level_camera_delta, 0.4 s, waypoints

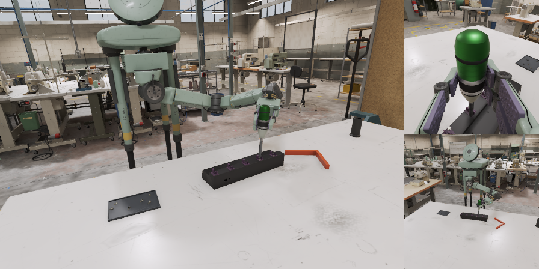R 200 247 761, -38 26 -89, -93 -7 37, 37. Base. Camera 429, -2 34 94, 100 6 0

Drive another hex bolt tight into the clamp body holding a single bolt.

R499502501500500500484 B500500500
